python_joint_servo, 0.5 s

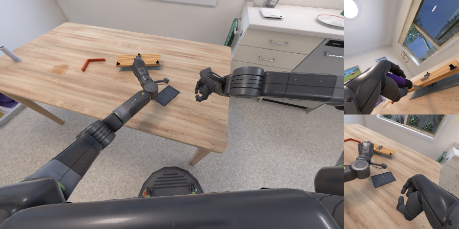R joints 101 58 -99 133 50 -62 99, 437 -130 172, 5 38 -93, 100 -8 2, 1, tips 17 35 106, 18 59 107, 7 43 74, -10 40 66, -21 39 60. L joints 53 10 -56 63 -55 -67 92, 726 154 118, 77 39 -51, -47 -19 -86, 23, tips 15 -25 124, 23 -62 125, 6 -63 125, -10 -43 56, -22 -42 51. Torso joints 242. Base. Head -3 53. Camera 109 -6 555, 53 -3 -85, -6 -100 0
right.servo_j([1.755, 1.020, -1.729, 2.329, 0.880, -1.082, 1.722])
right.gripper.move(0.001)
right.move_thumb(0.017, 0.035, 0.106)
right.move_index(0.018, 0.059, 0.107)
right.move_middle(0.007, 0.043, 0.074)
right.move_ring(-0.010, 0.040, 0.066)
right.move_little(-0.021, 0.039, 0.060)
left.servo_j([0.922, 0.170, -0.985, 1.106, -0.951, -1.166, 1.598])
left.gripper.move(0.023)
left.move_thumb(0.015, -0.025, 0.124)
left.move_index(0.023, -0.062, 0.125)
left.move_middle(0.006, -0.063, 0.125)
left.move_ring(-0.010, -0.043, 0.056)
left.move_little(-0.022, -0.042, 0.051)
torso.move(0.242)
base.move(0.000, 0.000, 0.000)
head.move(-0.059, 0.922)

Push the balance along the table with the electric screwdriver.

right.servo_j([1.754, 1.020, -1.729, 2.329, 0.879, -1.082, 1.724])
left.servo_j([0.947, 0.155, -0.983, 1.037, -0.963, -1.128, 1.638])
left.gripper.move(0.008)
left.move_thumb(0.017, -0.051, 0.115)
left.move_index(0.022, -0.055, 0.122)
left.move_middle(0.006, -0.056, 0.123)
